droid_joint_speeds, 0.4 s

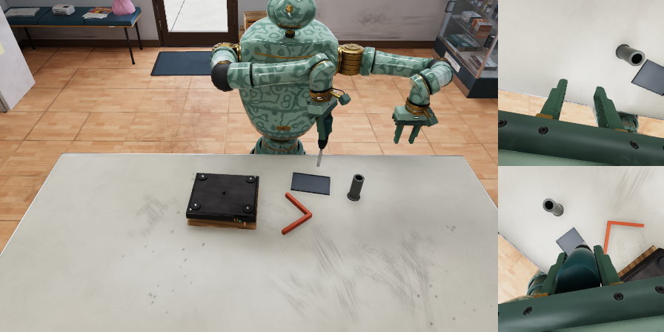R joints 117 0 -82 82 130 -105 60, 481 107 299, 14 21 -97, 84 -54 0, 37. L joints 105 75 -77 113 -131 132 -9, 436 387 242, 0 0 -100, 2 -100 0, 40. Torso joints 243. Base. Camera 1400 -106 991, -73 -3 -68, -3 100 0

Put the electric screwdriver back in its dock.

[0.00, 0.01, 0.00, 0.01, 0.00, 0.00, 0.00, 0.75, 0.00, -0.01, 0.00, 0.00, 0.00, 0.01, 0.01, 0.64, 0.000, -0.004, 0.222, 0.004]
